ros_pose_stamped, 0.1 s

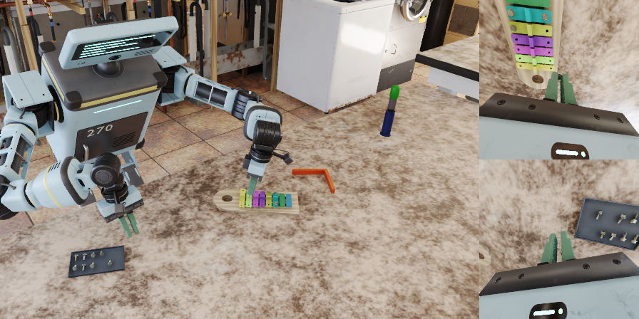R 551 -160 76, 15 17 -97, -7 -98 -18, 10. L 621 219 99, -12 -14 -98, 65 -76 3, 7. Base. Camera 1482 -535 915, -66 54 -53, 62 78 3
right_pose: {position: {x: 0.5506, y: -0.1600, z: 0.0759}, orientation: {x: -0.993, y: 0.041, z: -0.070, w: 0.088}}
right_gripper: {position: 0.0096}
left_pose: {position: {x: 0.6214, y: 0.2191, z: 0.0991}, orientation: {x: 0.935, y: 0.344, z: -0.078, w: 0.044}}
left_gripper: {position: 0.0071}
base: {forward: 0.0000, left: 0.0000, turn_left: 0.000}

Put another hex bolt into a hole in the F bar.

right_pose: {position: {x: 0.5517, y: -0.1856, z: 0.0671}, orientation: {x: -0.991, y: 0.112, z: -0.041, w: 0.061}}
right_gripper: {position: 0.0098}
left_pose: {position: {x: 0.6280, y: 0.2442, z: 0.0902}, orientation: {x: 0.928, y: 0.370, z: -0.048, w: 0.026}}
left_gripper: {position: 0.0001}
base: {forward: 0.0000, left: 0.0001, turn_left: 0.000}
